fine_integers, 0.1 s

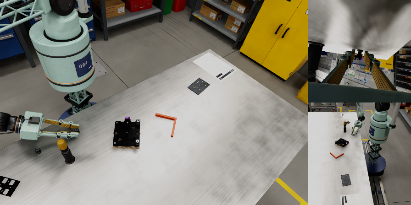R 278 -288 24, 72 59 -37, -63 77 0, 40. Base. Camera 876 -629 1011, -26 59 -76, 86 50 9
27758,-28769,2406,-6642,18644,4524,4036,0,0,0

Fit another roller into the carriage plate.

27775,-28868,2406,-6642,18644,4525,1038,9,4,-3
